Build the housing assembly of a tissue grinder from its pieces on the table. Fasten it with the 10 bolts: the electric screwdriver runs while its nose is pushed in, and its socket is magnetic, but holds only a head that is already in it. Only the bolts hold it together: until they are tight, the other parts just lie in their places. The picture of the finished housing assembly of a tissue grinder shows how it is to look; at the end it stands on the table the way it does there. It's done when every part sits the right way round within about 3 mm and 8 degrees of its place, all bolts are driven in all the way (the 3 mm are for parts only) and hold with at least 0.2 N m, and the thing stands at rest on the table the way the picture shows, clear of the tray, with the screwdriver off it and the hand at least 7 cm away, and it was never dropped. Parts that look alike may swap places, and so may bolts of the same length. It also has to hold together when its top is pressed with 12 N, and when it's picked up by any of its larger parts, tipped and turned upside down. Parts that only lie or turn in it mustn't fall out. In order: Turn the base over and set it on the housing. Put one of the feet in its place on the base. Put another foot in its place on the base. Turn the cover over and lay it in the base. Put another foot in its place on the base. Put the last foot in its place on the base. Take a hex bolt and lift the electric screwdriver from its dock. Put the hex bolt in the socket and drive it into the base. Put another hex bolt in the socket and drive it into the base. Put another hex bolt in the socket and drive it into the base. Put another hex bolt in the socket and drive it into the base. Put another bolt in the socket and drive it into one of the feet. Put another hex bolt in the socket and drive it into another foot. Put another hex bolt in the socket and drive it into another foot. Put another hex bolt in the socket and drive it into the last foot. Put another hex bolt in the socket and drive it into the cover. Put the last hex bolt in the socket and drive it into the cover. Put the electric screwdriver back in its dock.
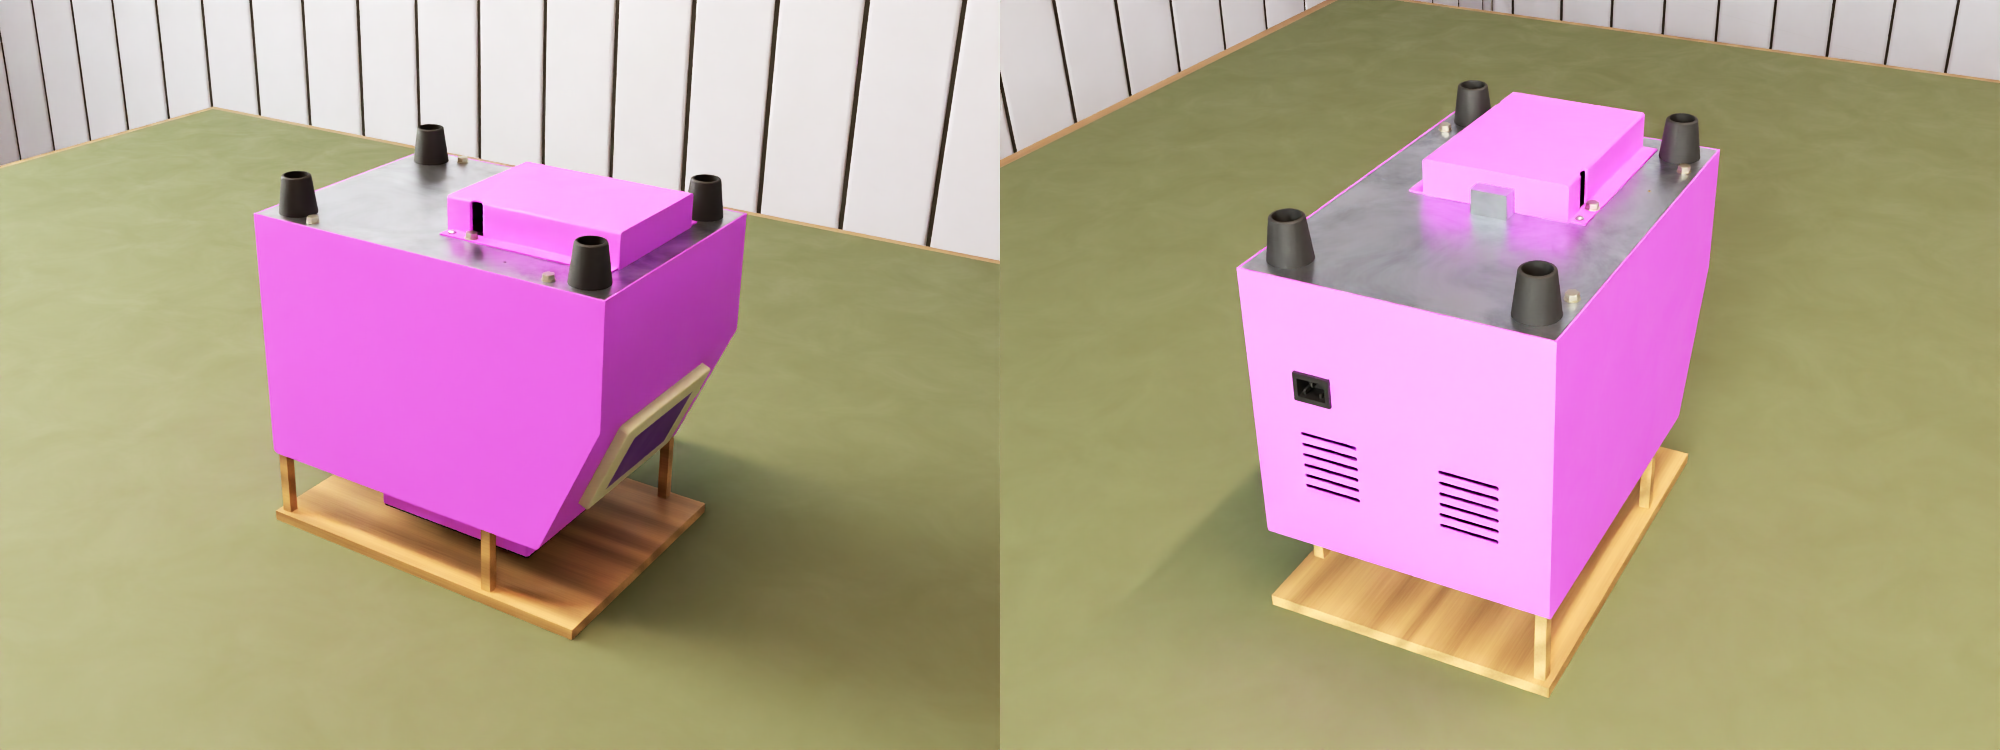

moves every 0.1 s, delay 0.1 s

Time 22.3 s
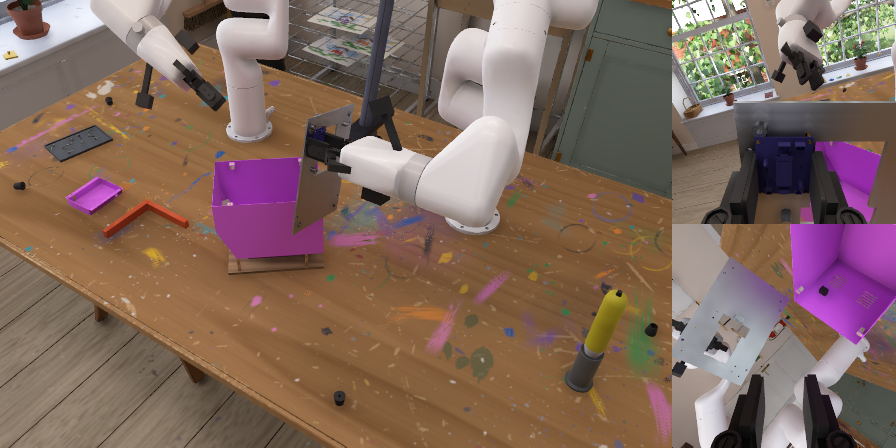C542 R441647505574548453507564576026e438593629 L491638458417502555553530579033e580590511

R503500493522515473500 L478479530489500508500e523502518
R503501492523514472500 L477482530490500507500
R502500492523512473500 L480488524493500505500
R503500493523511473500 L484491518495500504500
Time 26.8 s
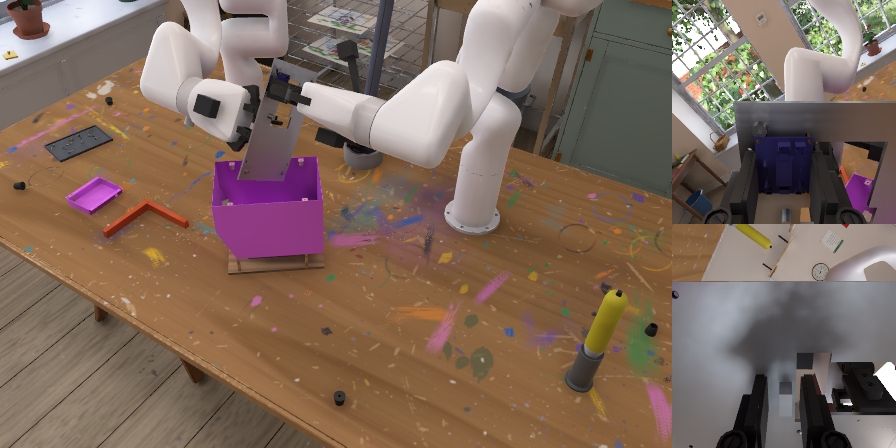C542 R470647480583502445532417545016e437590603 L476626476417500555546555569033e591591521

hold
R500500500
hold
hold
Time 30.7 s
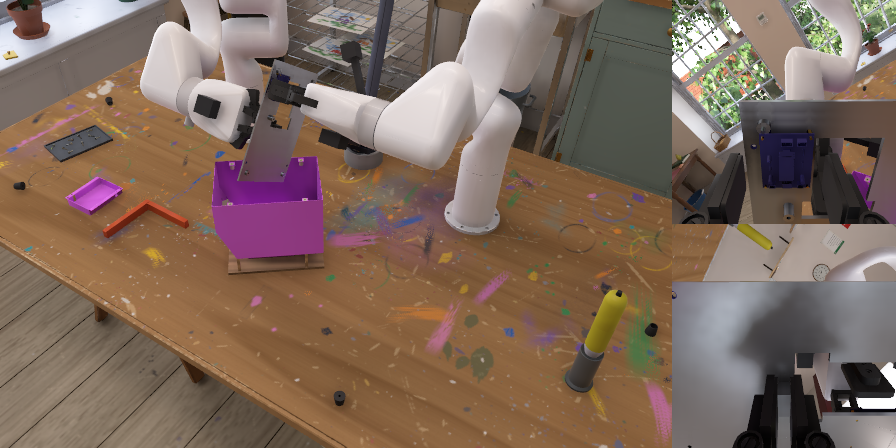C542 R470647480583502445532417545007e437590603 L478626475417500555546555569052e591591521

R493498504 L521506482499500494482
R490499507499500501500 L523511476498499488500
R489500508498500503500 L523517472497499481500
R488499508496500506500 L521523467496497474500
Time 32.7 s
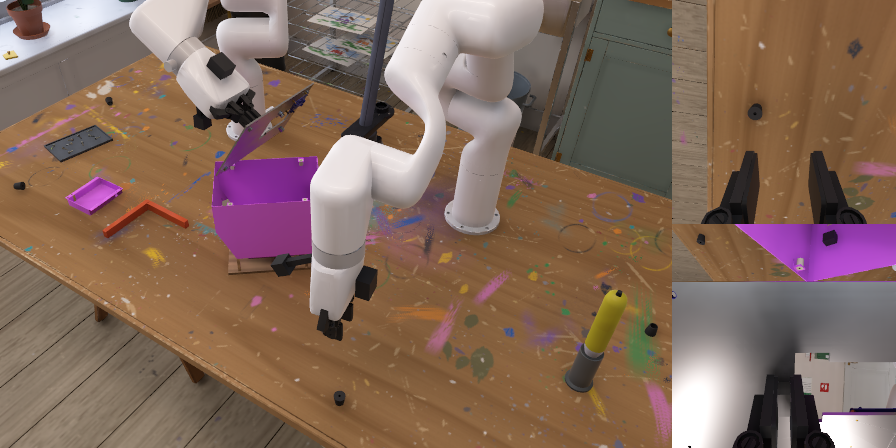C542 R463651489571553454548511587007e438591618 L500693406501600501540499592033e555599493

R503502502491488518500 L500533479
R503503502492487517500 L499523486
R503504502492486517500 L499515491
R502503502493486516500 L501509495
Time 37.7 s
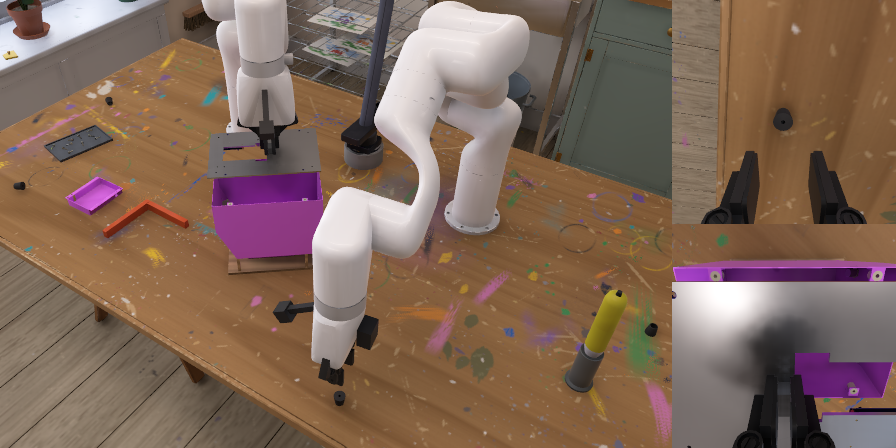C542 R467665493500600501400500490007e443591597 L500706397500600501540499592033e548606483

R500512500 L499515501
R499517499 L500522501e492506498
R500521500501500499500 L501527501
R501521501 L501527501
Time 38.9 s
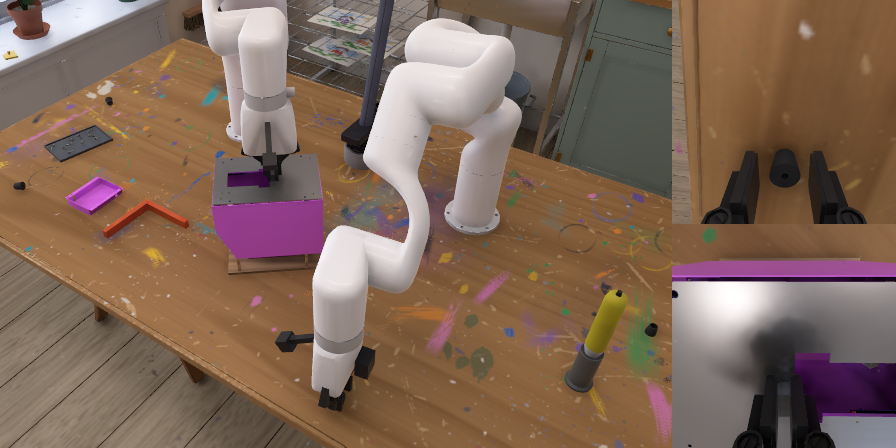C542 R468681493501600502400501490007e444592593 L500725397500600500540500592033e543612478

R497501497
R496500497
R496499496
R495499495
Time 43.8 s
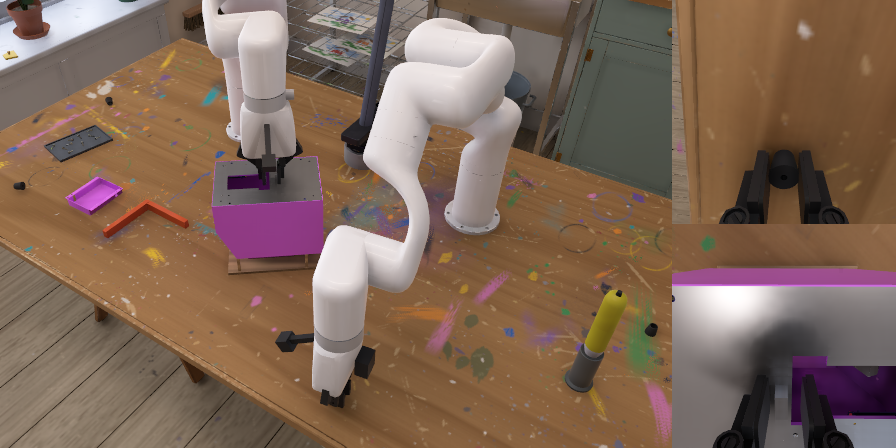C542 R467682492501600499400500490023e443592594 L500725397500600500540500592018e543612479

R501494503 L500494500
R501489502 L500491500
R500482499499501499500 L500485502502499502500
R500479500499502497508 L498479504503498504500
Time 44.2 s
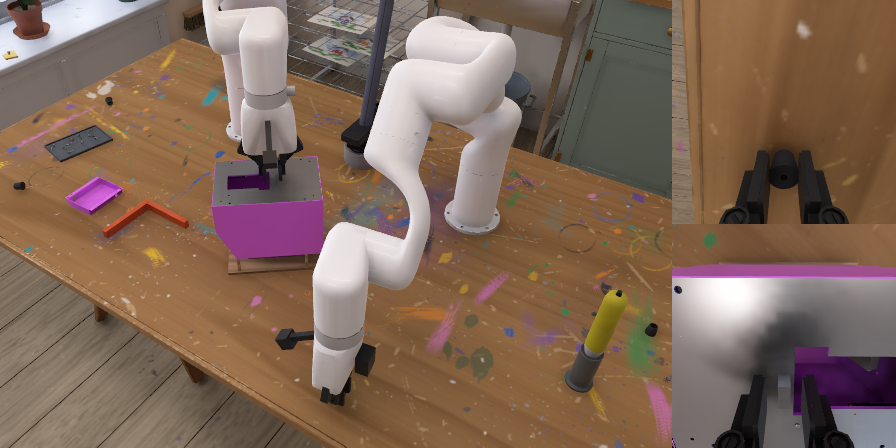C542 R468680493500600499401500490023e443592595 L500723397500600500540500592018e543611479

R499477500496504493500 L497472507505497507500
R498477500493506487500 L494469514508496509500
R496479500490509481500 L492465520510494513500
R494480499488511475500 L489462527512493515500
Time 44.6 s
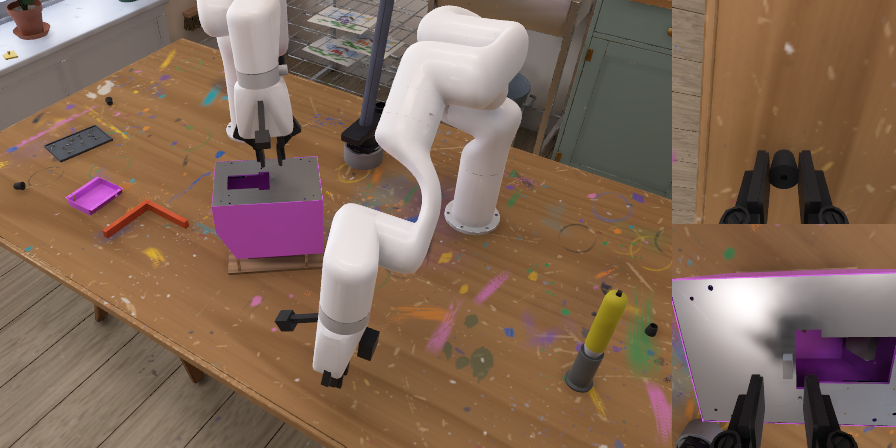C542 R467671493510599493401510495031e442591601 L499713400492599506536497593018e549607482

R491480499487513470500 L488462533514492516500
R487481499487514467500e488501531 L485462536515492517500
R486482500488513466500 L484465538516492517500
R485484501489512464500 L481466541517493517500
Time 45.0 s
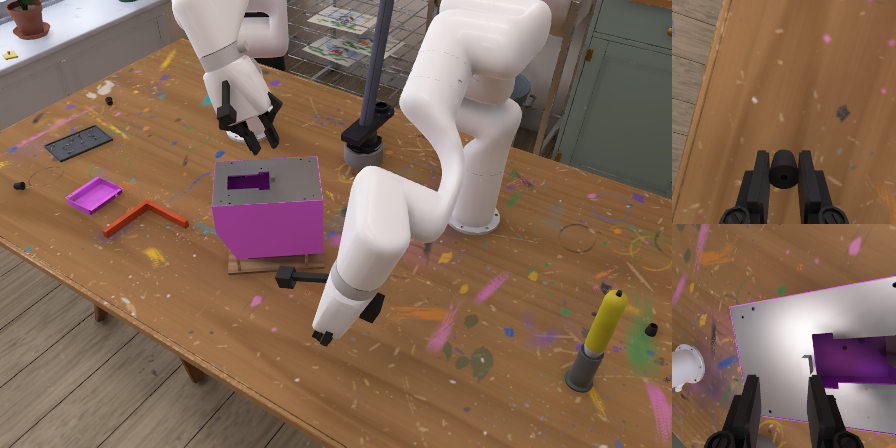C542 R464662492543586472412547507031e439590614 L493697412469593520527488595018e557600488

R485486503490510464500 L481468540517493516500
R485486503491508464500 L484471541517494516500
R484484502492507464500 L485471543518494516500
R485484500493505465500 L485470544518494515500
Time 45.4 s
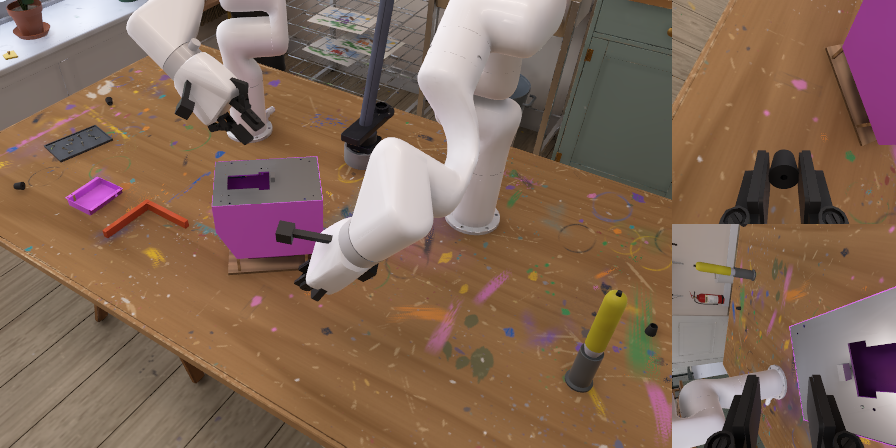C542 R458655493573550453447584508031e434591620 L486684429446576536522472593018e564595495

R486486498493504468500 L484469545518495515500
R490488496494503474500 L483471544518495515500
R493492496496501480500 L483472545519496515500
R497494496498500487500 L484472545519497514500
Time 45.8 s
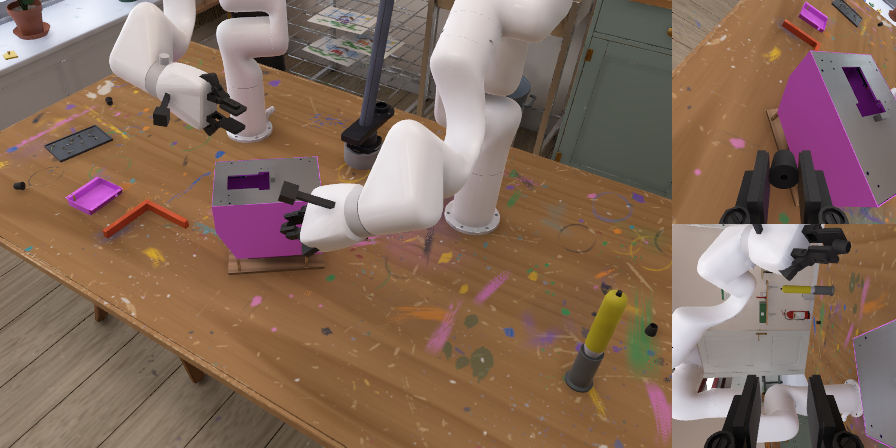C542 R452649492583511445488599502031e433591614 L479671447429553547523454586018e569592503

R499497497499500493500 L484471544520497514500
L484472543519498514500
L484473543518498513500
R500500500 L484474543516499512500
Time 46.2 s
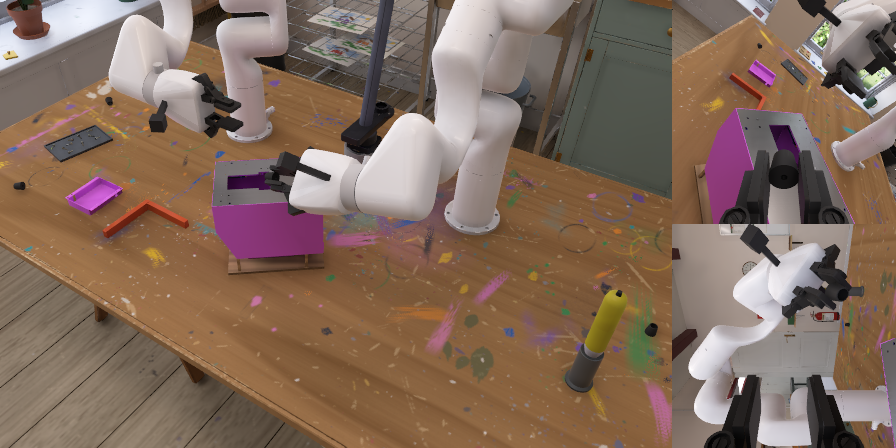C542 R451648491583500445500600500031e433590609 L472660465419525554530438573018e572591510

L486478537513499509500
L489481529510500507500
L493485518506500504500
L495491512504500502500
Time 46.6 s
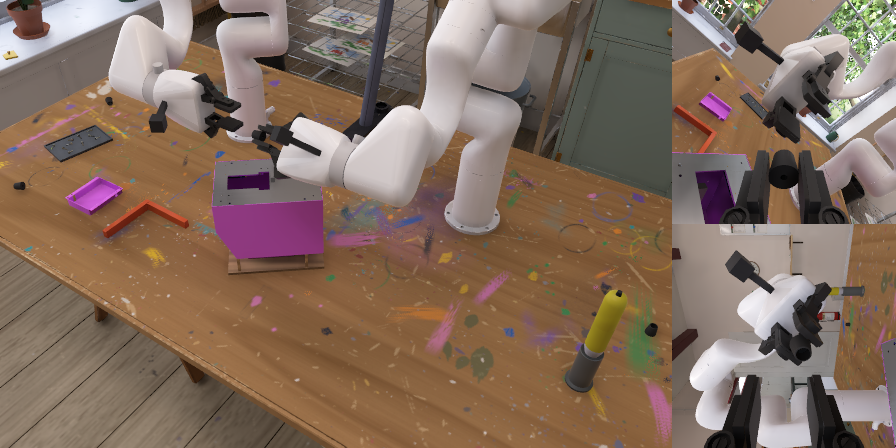C542 R451647491583500445500600500031e433590609 L467650480417504555537430561018e575590515

L497496505
hold
L500499501
hold
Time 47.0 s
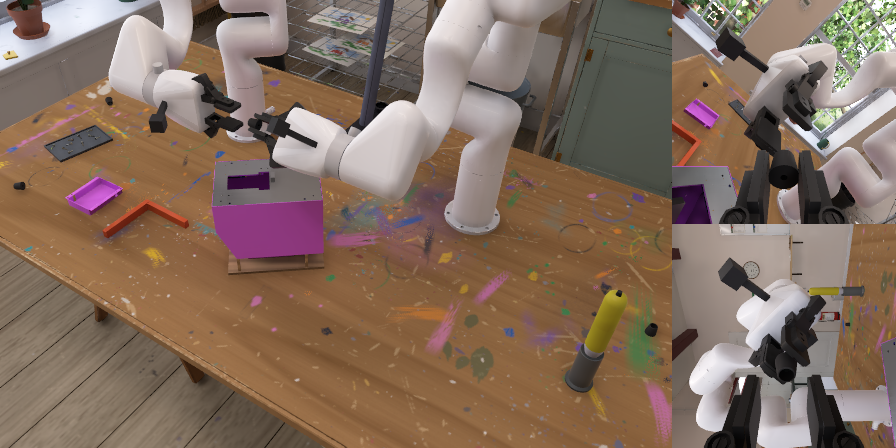C542 R451648491583500445500600500031e433590609 L465648483417500555539429559018e576590517

hold
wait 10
R503500500
R506501499
R511501497
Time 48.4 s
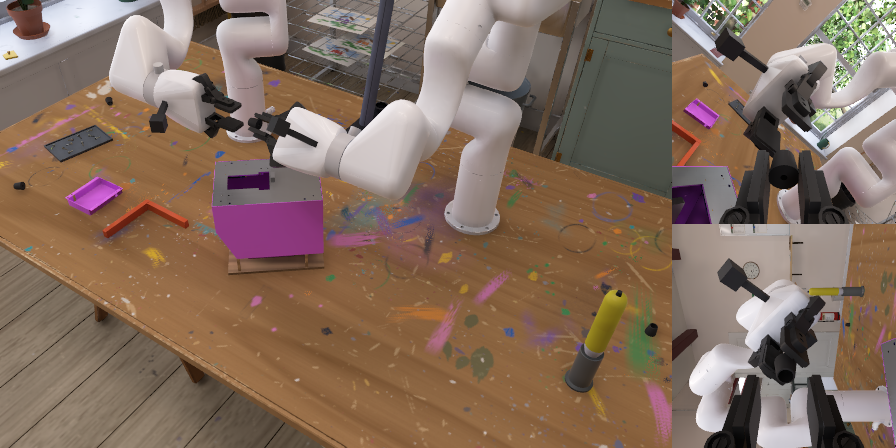C542 R452648491583500445500600500031e433590609 L465647483417500555539429559018e576590517

R512501495
R514500495
R512501495
R509501495
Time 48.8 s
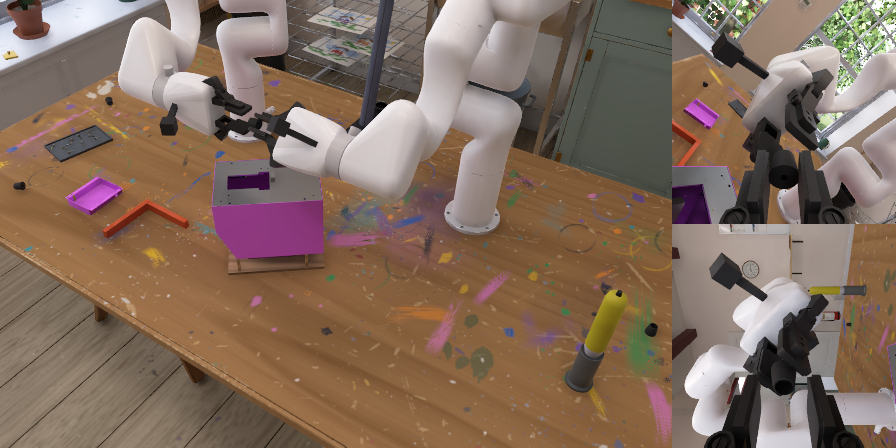C542 R457648489584500445500600500031e433590609 L465647483417500555539429559018e576590517

R506501496
R504499497
hold
R501499499
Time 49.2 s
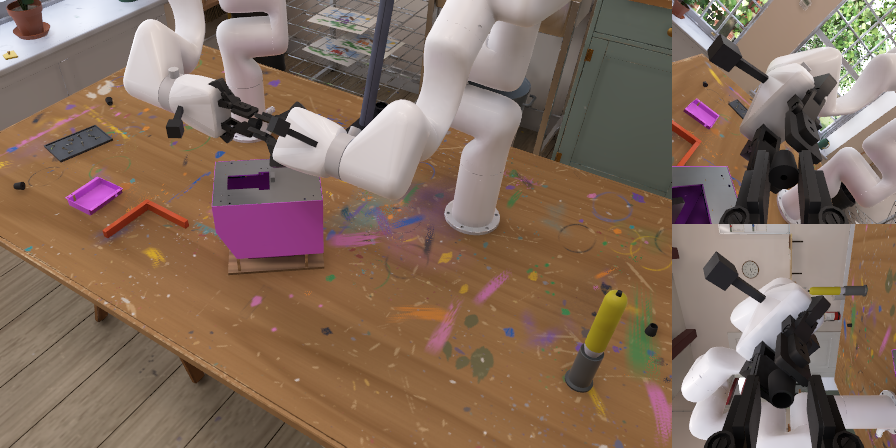C542 R459648488583500445500600500031e434590608 L465647483417500555539429559018e576590517

hold
R501500500500500500468
hold
hold
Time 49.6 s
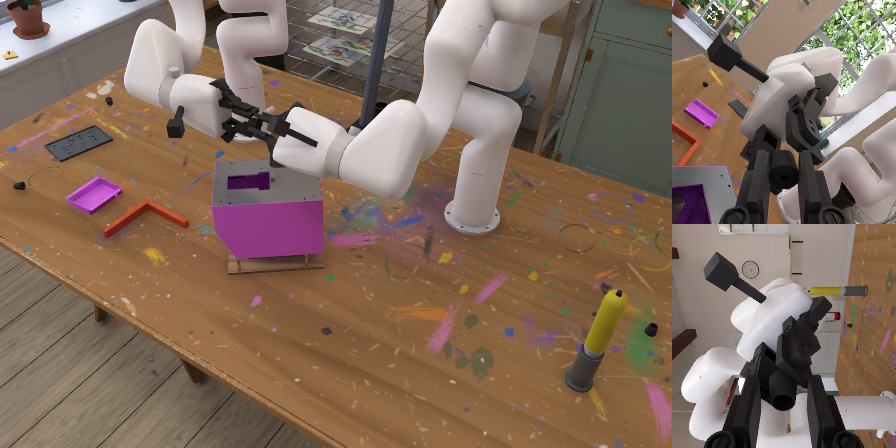C542 R460648488583500445500600500031e434590608 L465647483417500555539429559018e576590517

hold
hold
L500499499500500501500
hold
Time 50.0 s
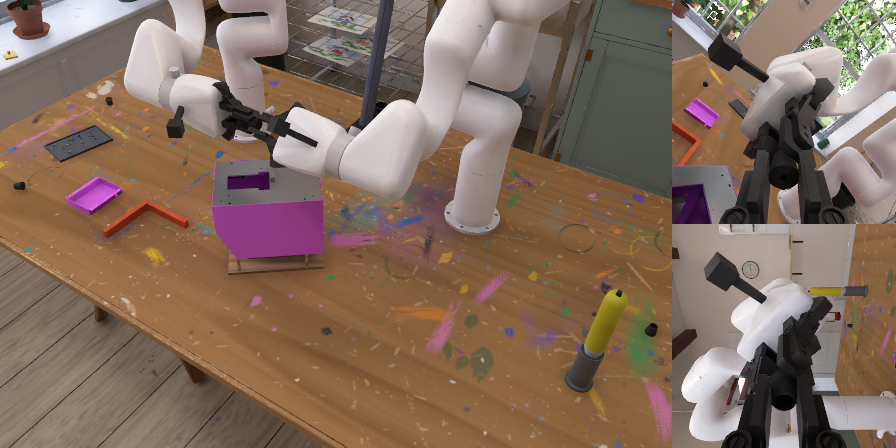C542 R460648488583500445500600500016e434590608 L465648483417500555539429559018e576590517

hold
hold
L500500500
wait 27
L500499500500500500515
hold
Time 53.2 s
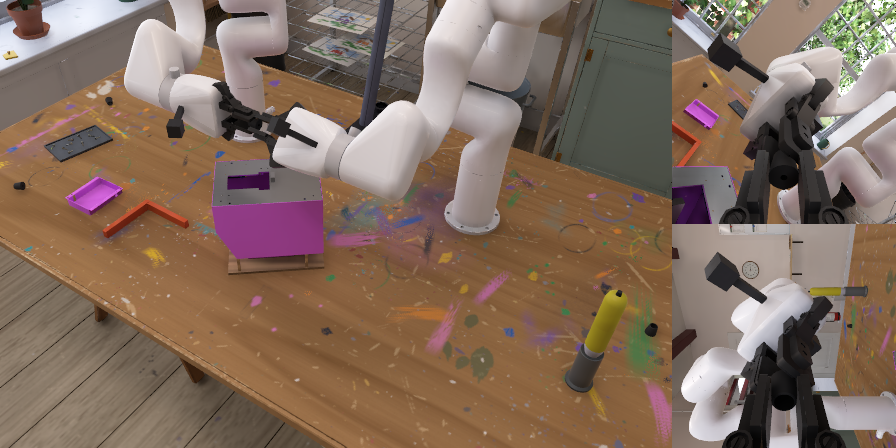C542 R460648488583500445500600500016e434590608 L465648483417500555539429559018e576590517

hold
L500500500
hold
hold
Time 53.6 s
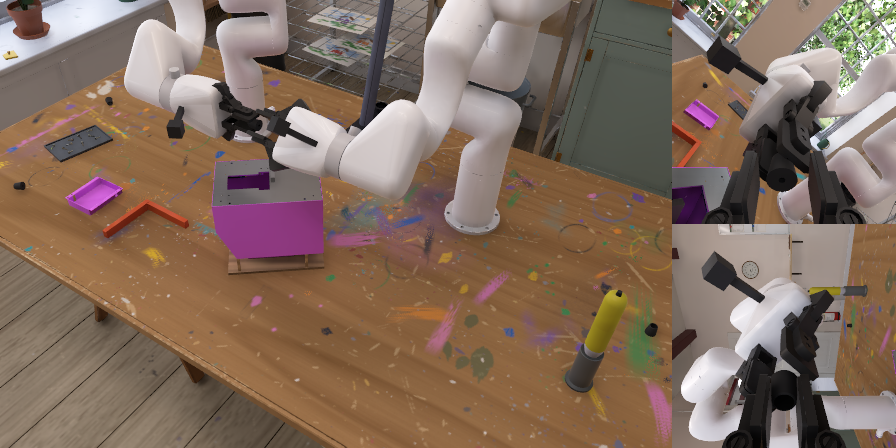C542 R460648488583500445500600501016e434590608 L465647483417500555539429559034e576590517

hold
L502500499
L505500497
R498500501 L510500493
R497500502 L514501490500500498500
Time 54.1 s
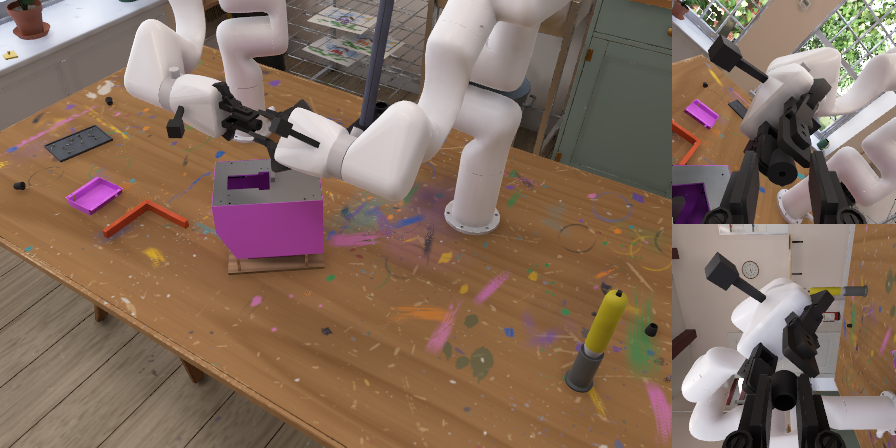C542 R460648488583500445500600500016e434590608 L467647482417500555539429559034e576590517

R495500504500500501500 L521503487502500494500
R495501507500500503500 L528505486505499490500
R497504510502500509500 L537507484508498484500
R502507514503499515500 L543508484510497478500
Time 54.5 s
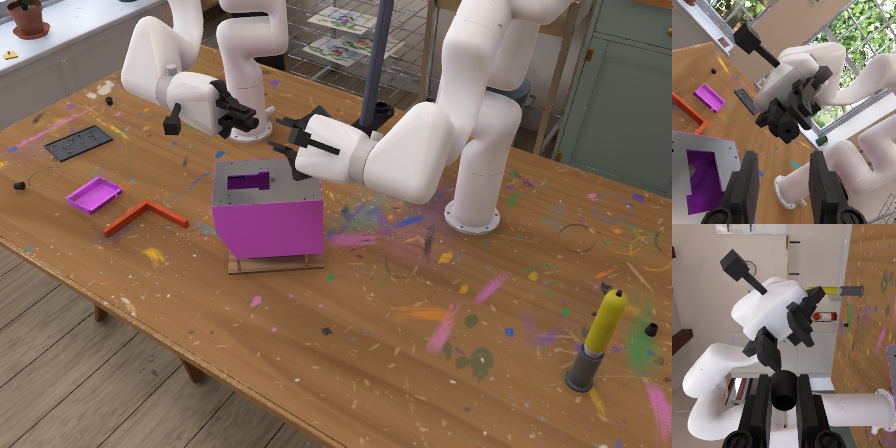C542 R458649490583503445497600501016e433590610 L476649477416506554530422555034e579590519

R509508516505497523500 L546510483513496472500
R515511516506496530500 L547513484514494468500
R522512516507495536500 L550514484514492466500
R525515516508494538500 L551514485514490466500
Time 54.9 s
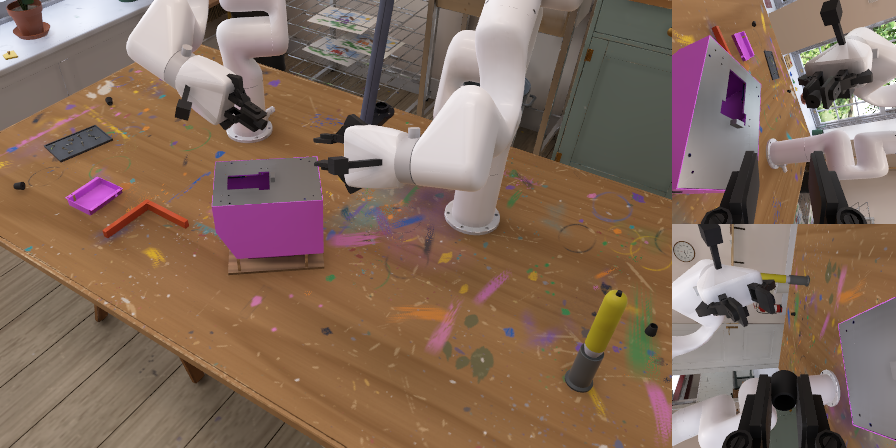C542 R462653496579535450463593506016e433592622 L496654470419529551492409540034e584591527

R526515514509492539500 L552516485514487467500
R525515512510490538500 L550516486513485468500
R526516513511487537500 L551517485512483467500
R524519513513487535500 L549516486510482469500
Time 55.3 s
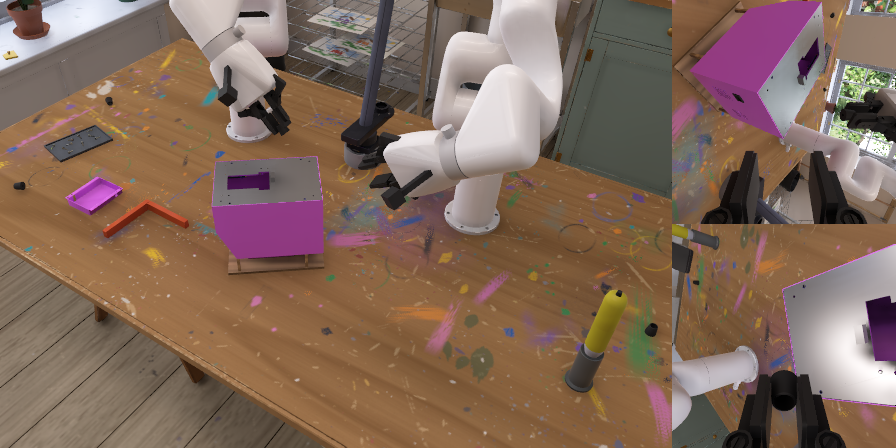C542 R473659502554577466420559508016e437593628 L517660465429555544445418515034e585592534

R523521512514487534500 L549516487509480470500
R521522511515486532500 L551515487508478470500
R516522509513488526500 L550516488507476470500
R512518507511491520500 L550515487505475471500
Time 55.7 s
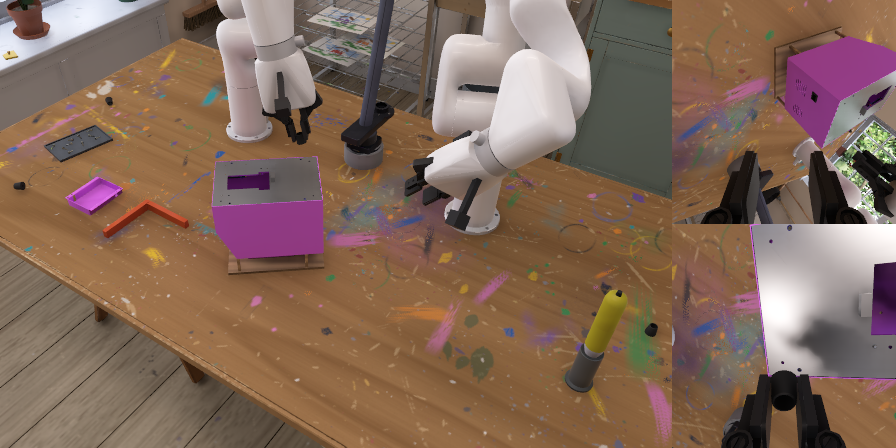C542 R482668508513599492401513496016e444590614 L541668459447579532415452479034e583594542

R509514505508494513500 L552515486503474473500
R506510502505496507500 L554515485502472474500
R503505501502498503500 L553516486500471475500
L550516486498471477500
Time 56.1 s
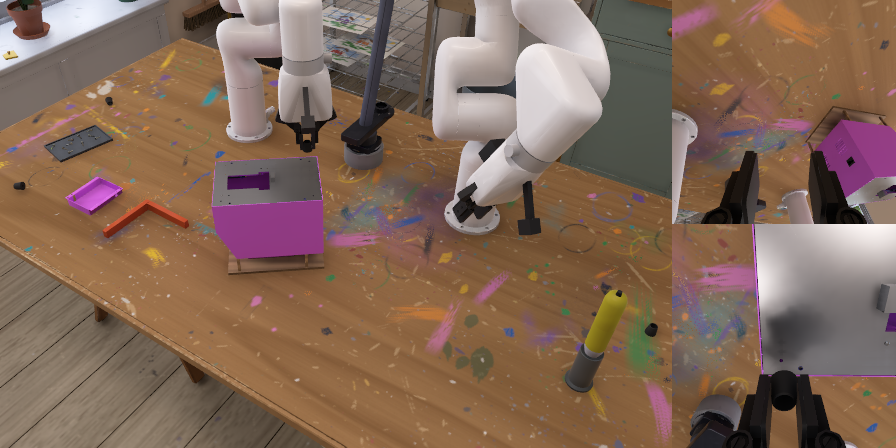C542 R485673509501600500400501490016e445590607 L563674453469593519419484444034e578596546

L548515486497471479500
L549516486496472480500
L549516486495476483500
L551517486495479486500
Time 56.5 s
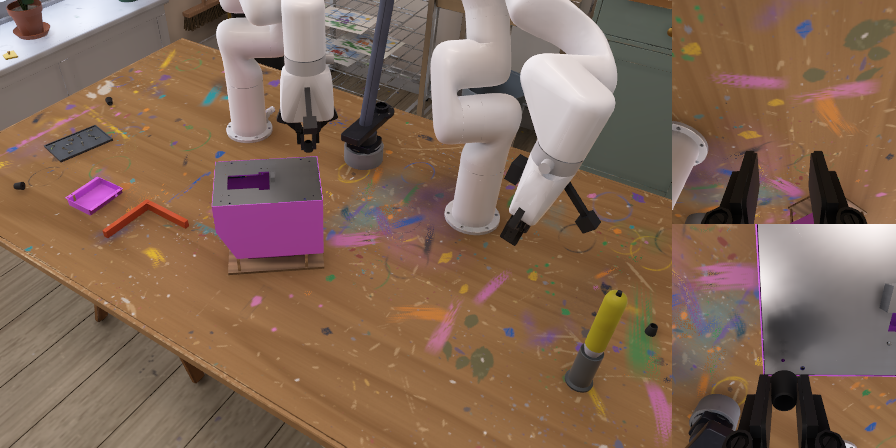C542 R485673509501600500401501490016e445590607 L583681448490599506445499417034e572596547

L549517487496485490500
L550518488496490493500
L552518488497494496500
L552519489498497497500
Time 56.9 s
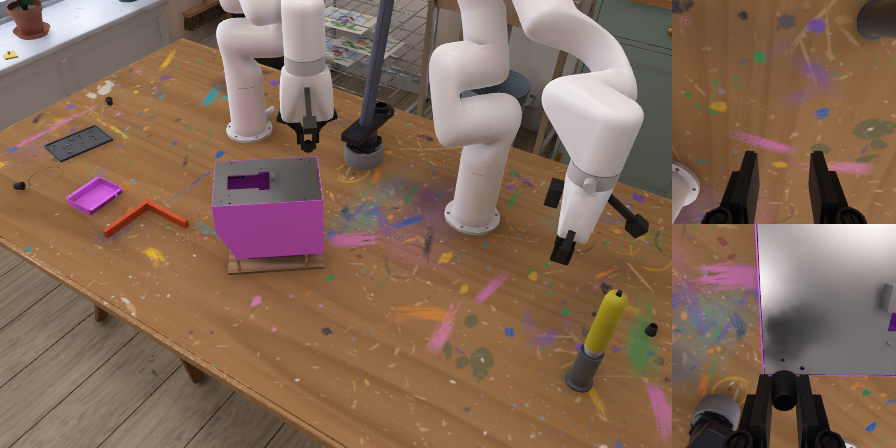C542 R485673509501600500401501490016e445590607 L604688443499600501459500409034e572593538

L551518489
L550517489
L548518488
L549521487
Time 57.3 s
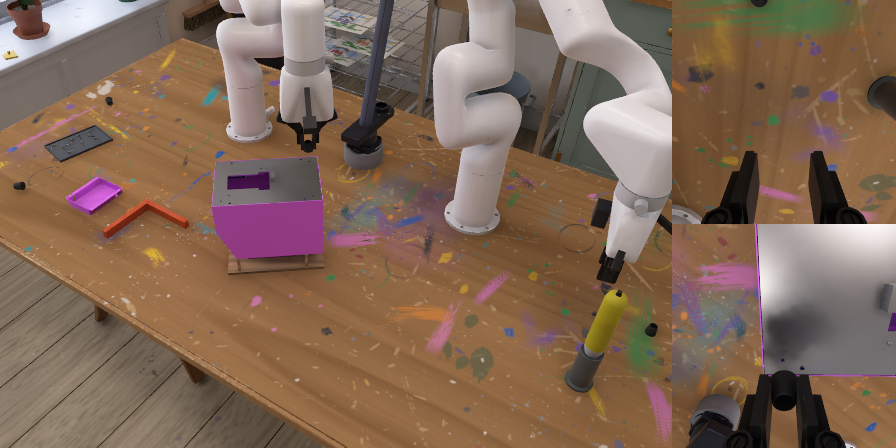C542 R485673509501600500401501490016e445590607 L622694439500600500460500408034e576591528

L547522488
L543521490
L537520492
L530517494
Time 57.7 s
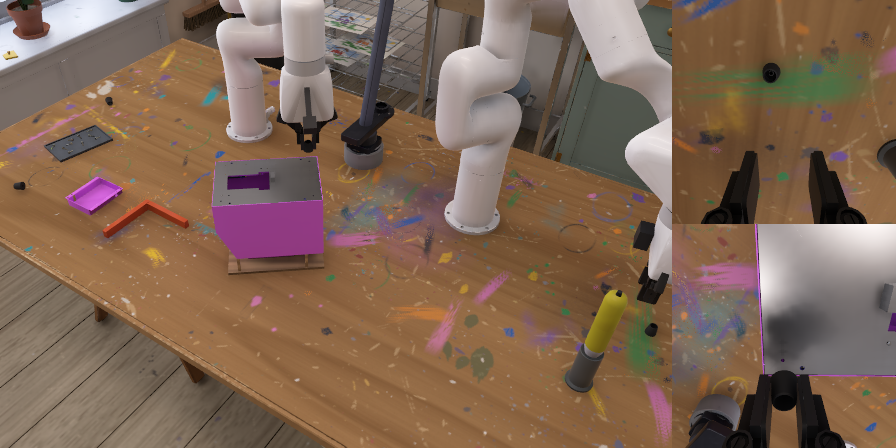C542 R485673509501600500401501490016e445590607 L641702435500600500460500408034e584591511

L518511495
L511507497
L504504499500500500500
hold
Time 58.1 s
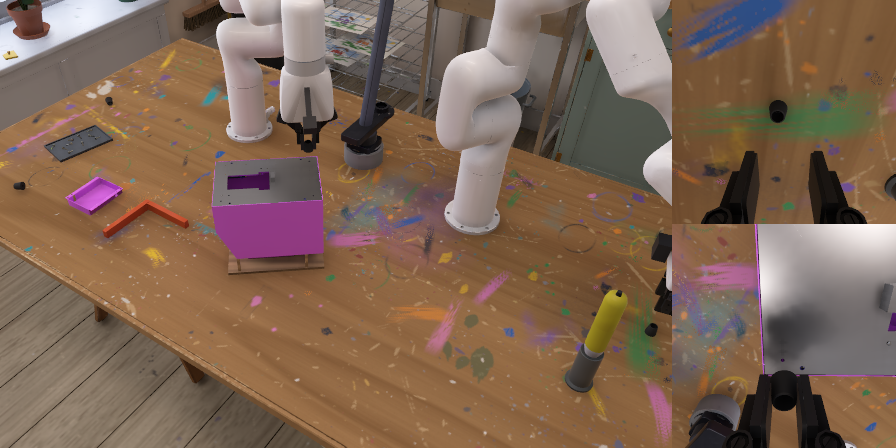C542 R485673509501600500401501490016e445590607 L648707434500600500460500408034e589592503

L500500499
hold
L500500500
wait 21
R500501499 L500502500
R500503499 L501505501
R500506499 L503512502
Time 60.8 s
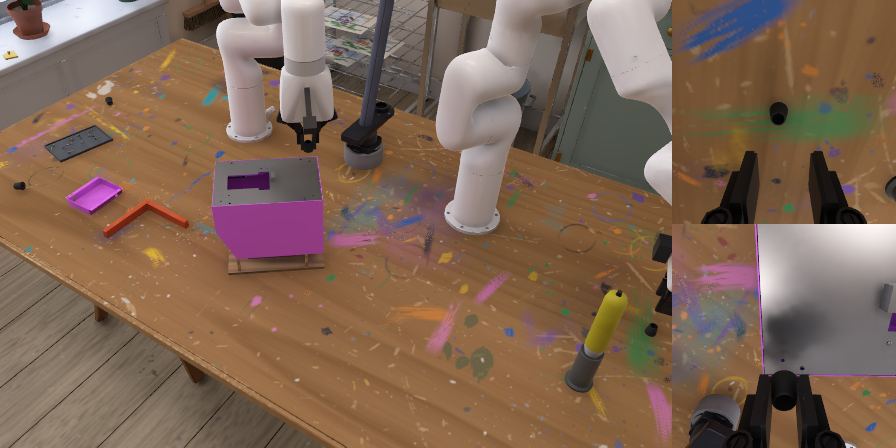C542 R485673509501600500401501490016e445590606 L648708433500600500460500408034e589593502

R500509500 L504519503
R500511500 L504525503
R501511500 L503527502
R501509500 L502525502
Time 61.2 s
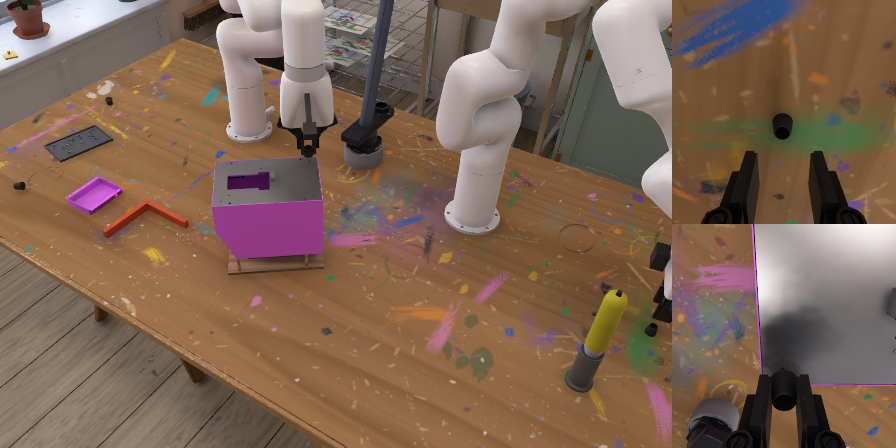C542 R485677509501600500400501490016e445590605 L650716434500600500460500408034e592595497

R500507501 L500521502
R500504500 L500517501
R500504500 L499512500
R500503500 L499508499
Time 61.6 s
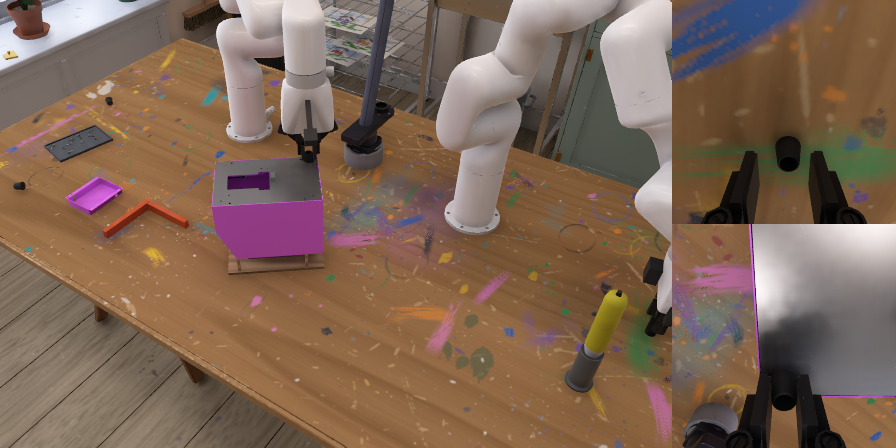C542 R485679509501600500401501490016e445590605 L650723435500600500460500408034e594596493

R499503501500500501500 L499505499
L499503499
L499501499
hold
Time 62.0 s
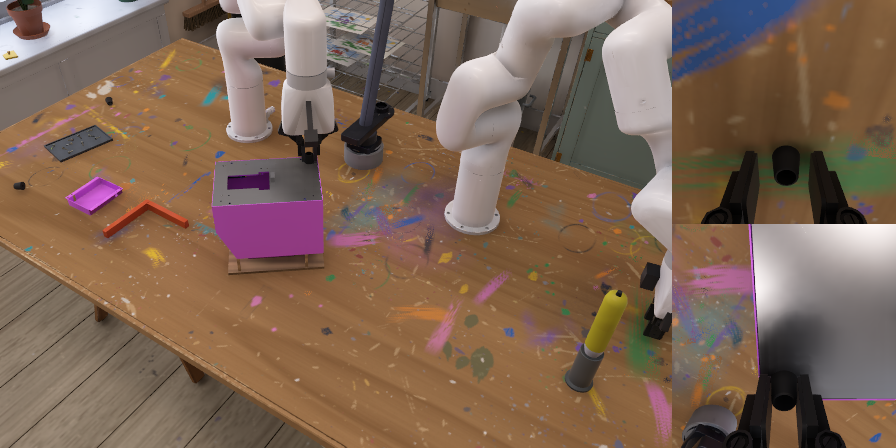C542 R485680509500600499401500490016e445590605 L649726435500600500460500408034e595597492

R499502501500500500514 L500500500500500500466
L500500500
hold
hold
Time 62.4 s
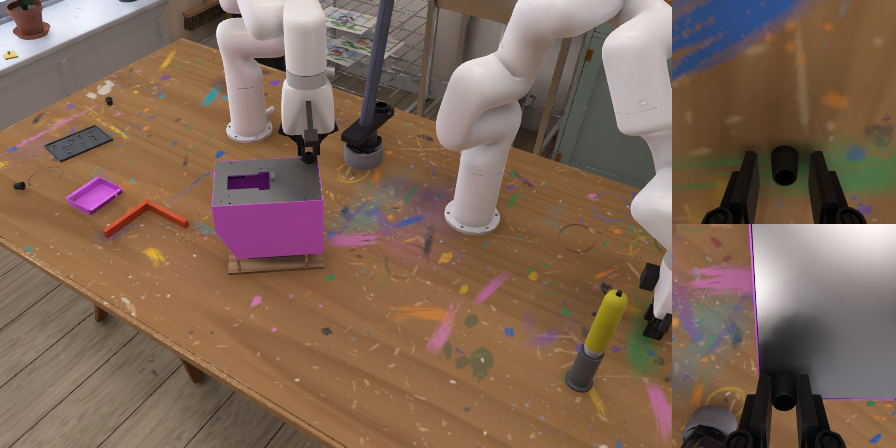C542 R485680509500600499401500490017e445590605 L649726435500600500460500408031e595597492

hold
hold
hold
hold
